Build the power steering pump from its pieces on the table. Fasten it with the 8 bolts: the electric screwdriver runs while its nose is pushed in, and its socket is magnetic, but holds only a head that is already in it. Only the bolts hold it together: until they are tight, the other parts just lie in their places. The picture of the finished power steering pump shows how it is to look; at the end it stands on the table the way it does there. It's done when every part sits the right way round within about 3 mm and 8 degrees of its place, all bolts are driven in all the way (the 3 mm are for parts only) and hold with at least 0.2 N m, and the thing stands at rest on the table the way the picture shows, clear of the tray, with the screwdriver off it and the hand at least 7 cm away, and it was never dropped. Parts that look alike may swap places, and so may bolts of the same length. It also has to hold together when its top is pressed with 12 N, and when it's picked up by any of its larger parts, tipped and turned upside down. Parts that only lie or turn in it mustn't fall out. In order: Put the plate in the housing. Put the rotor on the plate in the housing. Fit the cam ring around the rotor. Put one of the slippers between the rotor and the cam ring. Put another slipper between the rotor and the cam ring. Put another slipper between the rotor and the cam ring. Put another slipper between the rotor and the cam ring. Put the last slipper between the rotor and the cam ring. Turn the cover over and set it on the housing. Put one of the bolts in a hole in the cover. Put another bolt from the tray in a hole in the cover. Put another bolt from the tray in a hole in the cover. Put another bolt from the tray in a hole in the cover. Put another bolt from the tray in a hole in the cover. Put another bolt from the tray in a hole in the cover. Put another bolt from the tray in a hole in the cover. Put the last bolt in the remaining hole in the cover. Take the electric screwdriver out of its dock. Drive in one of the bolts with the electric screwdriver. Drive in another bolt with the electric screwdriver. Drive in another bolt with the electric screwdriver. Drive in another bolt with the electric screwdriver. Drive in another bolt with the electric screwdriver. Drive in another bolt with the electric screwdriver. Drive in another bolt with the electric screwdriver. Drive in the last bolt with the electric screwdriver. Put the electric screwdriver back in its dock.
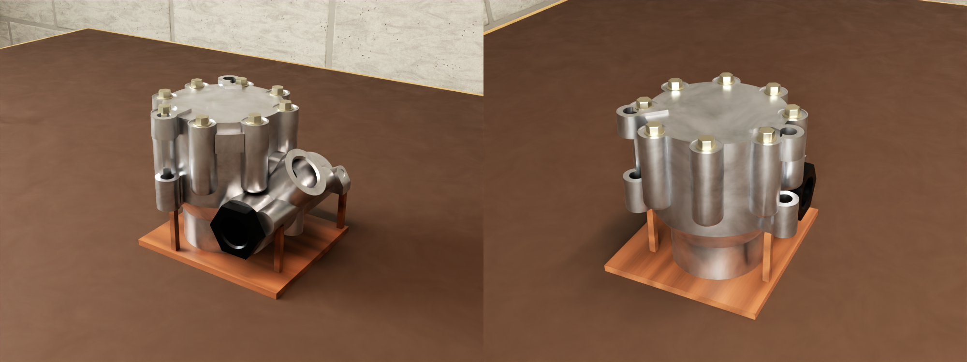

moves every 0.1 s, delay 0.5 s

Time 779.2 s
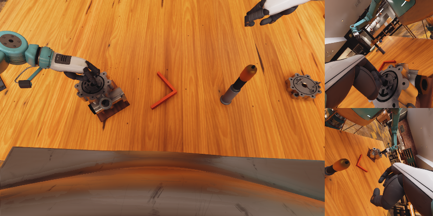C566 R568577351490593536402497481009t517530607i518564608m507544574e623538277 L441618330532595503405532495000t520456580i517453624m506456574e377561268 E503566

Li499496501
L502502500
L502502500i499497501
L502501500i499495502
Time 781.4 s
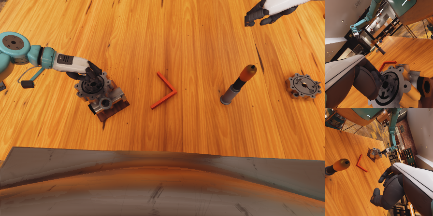C566 R568577351490593536402497481009t517530607i518564608m507544574e623539277 L443618330533595502406533495000t521456580i517449626m506456574e380570266 E503566

hold
hold
hold
Li500503499
hold
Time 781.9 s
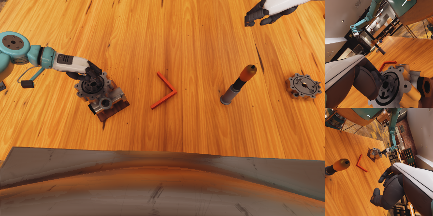C566 R568577351490593536402497481009t517530607i518564608m507544574e623539277 L443618330533594502406533495000t521456580i517448626m506456574e380570266 E503566

Li500504499
hold
Li501504499
Li501505498
hold
Li501505498
hold
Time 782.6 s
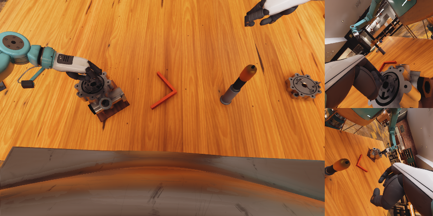C566 R568577351490593536402497481009t517530607i518564608m507544574e623539277 L443618330533594502406533495000t521456580i517449625m506456574e380570266 E503566

Li501506498
Li500502499
Li500503499
hold
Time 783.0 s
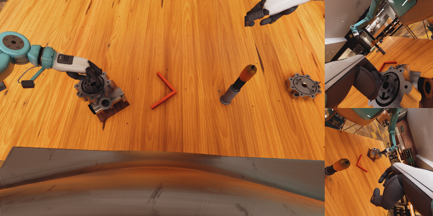C566 R568577351490593536402497481009t517530607i518564608m507544574e623539277 L443618330533594502406533495000t521456580i517450625m506456574e380570266 E503566

Li500502499
Li500504498
hold
Li500502499
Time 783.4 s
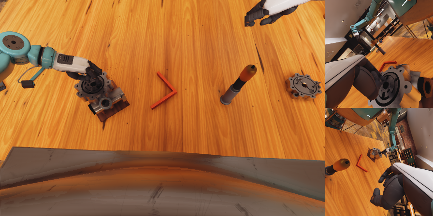C566 R568577351490593536402497481009t517530607i518564608m507544574e623539277 L443618330533594502406533495000t521456580i517451625m506456574e380570266 E503566

Li501506497
Li500502499
Li501509497
Li500504499
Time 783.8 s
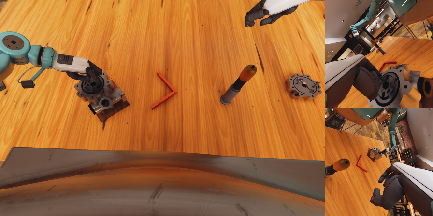C566 R568577351490593536402497481009t517530607i518564608m507544574e623539277 L443618330533594502406533495000t521456580i517451625m506456574e380570266 E503566

Li502510496
hold
Li502509496
hold
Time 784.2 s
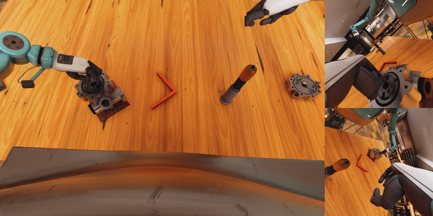C566 R568577351490593536402497481009t517530607i518564608m507544574e623539277 L443618330533594502406533495000t521456580i517452624m506456574e380570266 E503566

L499502500i499500500
Li499500500
Li499497501
Li499496501
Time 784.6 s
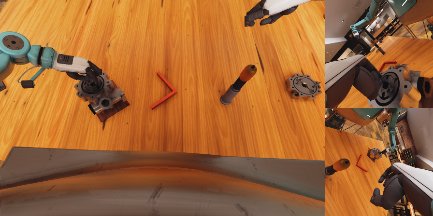C566 R568578351490593536402497481009t517530607i518564608m507544574e623539277 L443618330532595502406533495000t521456580i519459621m506456574e380570266 E503566

hold
hold
Li499497502
Li499497502
Li499498501
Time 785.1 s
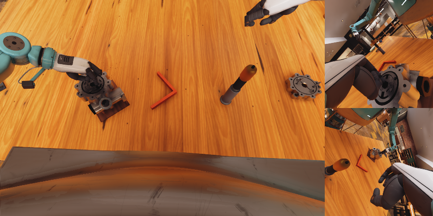C566 R568577351490593536402497481009t517530607i518564608m507544574e623538277 L443618330532595502406532495000t521456580i519459621m506456574e380570266 E503566

Li500500499
Li500501499
hold
Li499499501
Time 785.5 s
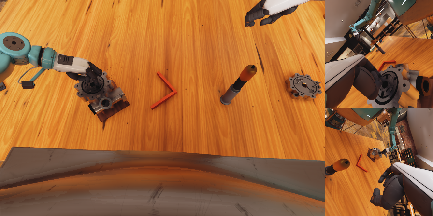C566 R568577351490593536402497481009t517530607i518564608m507544574e623538277 L443618330532595502405532495000t521456580i518457622m506456574e380570266 E503566

Li500500501
Li500501500
Li500502499
hold
hold
